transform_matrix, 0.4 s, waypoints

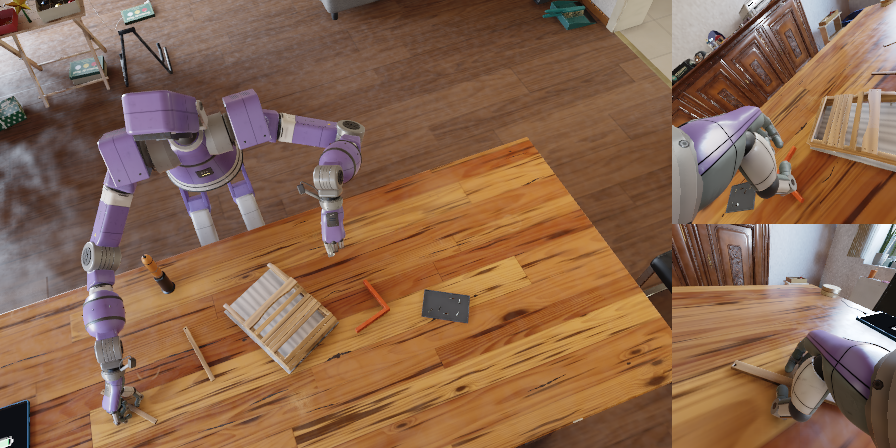R 655 -419 757, 31 29 -91, 70 -72 0, 12, tips 17 28 106, 17 67 108, 7 43 74, -10 40 66. L 482 299 1023, 0 0 -100, -97 26 0, 12, tips 17 -28 106, 18 -67 108, 6 -43 74, -10 -40 66. Base. Camera 1268 137 2397, -52 12 -84, 34 94 -7
right matrix: 0.649 0.696 0.307 0.655 0.631 -0.718 0.294 -0.419 0.425 0.003 -0.905 0.757; gripper: 0.012; thumb: 0.017 0.028 0.106; index: 0.017 0.067 0.108; middle: 0.007 0.043 0.074; ring: -0.010 0.040 0.066
left matrix: -0.257 -0.966 0.001 0.482 -0.966 0.257 -0.003 0.299 0.003 -0.002 -1.000 1.023; gripper: 0.012; thumb: 0.017 -0.028 0.106; index: 0.018 -0.067 0.108; middle: 0.006 -0.043 0.074; ring: -0.010 -0.040 0.066
base: 0.000 0.000 0.000

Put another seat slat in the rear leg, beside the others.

right matrix: 0.649 0.696 0.307 0.655 0.631 -0.718 0.293 -0.419 0.425 0.003 -0.905 0.756; gripper: 0.004; thumb: 0.017 0.032 0.106; index: 0.018 0.058 0.108; middle: 0.007 0.044 0.074
left gripper: 0.013; index: 0.017 -0.067 0.108; middle: 0.006 -0.044 0.075
